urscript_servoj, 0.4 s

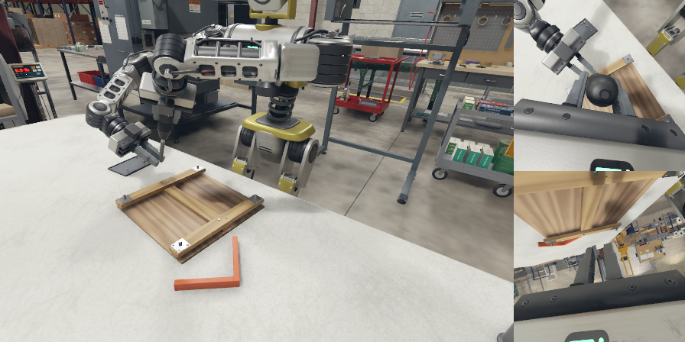R joints 67 41 -87 74 139 -67 89, 453 -97 128, -25 81 -52, -97 -24 9, 16. L joints 91 22 -91 77 130 -71 -90, 451 -34 269, -31 -61 -73, -71 66 -25, 36. Torso joints 425. Base. Camera 857 522 481, -73 -49 -48, -58 82 4
servoj([1.1662, 0.7220, -1.5241, 1.2891, 2.4254, -1.1726, 1.5612]) # right
rq_move(219) # right
servoj([1.5895, 0.3871, -1.5858, 1.3478, 2.2732, -1.2430, -1.5771]) # left
rq_move(172) # left
set_torso([0.425])
set_base([0.000, 0.000, 0.0000])

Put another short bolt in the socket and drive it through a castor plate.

servoj([1.1670, 0.7259, -1.5221, 1.2861, 2.4260, -1.1784, 1.5590]) # right
rq_move(226) # right
servoj([1.5920, 0.3893, -1.5850, 1.3516, 2.2731, -1.2410, -1.5754]) # left
rq_move(195) # left
set_base([0.000, 0.000, 0.0001])
